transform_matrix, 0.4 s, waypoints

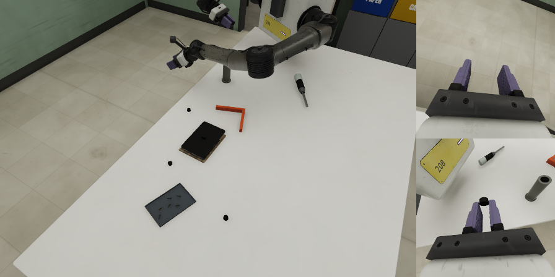R 263 -157 191, -38 82 -43, 90 43 1, 17. L 606 -108 96, 51 -64 -57, -78 -62 0, 54. Base. Camera 1016 1025 865, -31 -59 -74, -88 47 0
right matrix: -0.186 0.905 -0.383 0.263 0.385 0.426 0.819 -0.157 0.904 0.005 -0.428 0.191; gripper: 0.017
left matrix: 0.361 -0.781 0.509 0.606 -0.446 -0.625 -0.641 -0.108 0.819 0.005 -0.574 0.096; gripper: 0.054
base: 0.000 0.000 0.000

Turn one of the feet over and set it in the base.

right matrix: -0.186 0.904 -0.384 0.263 0.385 0.427 0.818 -0.158 0.904 0.004 -0.428 0.191; gripper: 0.000
left matrix: 0.360 -0.780 0.512 0.605 -0.444 -0.626 -0.641 -0.108 0.820 0.003 -0.572 0.095
base: -0.018 0.031 -0.199
